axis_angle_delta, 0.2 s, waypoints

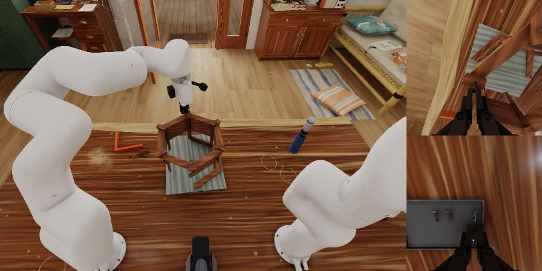R 162 -668 35, -5 -19 -98, -98 21 1, 8. L 555 57 224, 0 0 -100, -93 -38 0, 6. Camera -83 -3 804, 64 -2 -77, -4 -100 0

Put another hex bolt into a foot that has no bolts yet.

right position: 0.0 0.0 -0.6; rotation: -0.69 -0.70 0.21 0.4; gripper: 0.9
left position: 0.0 0.0 -0.2; gripper: 0.0
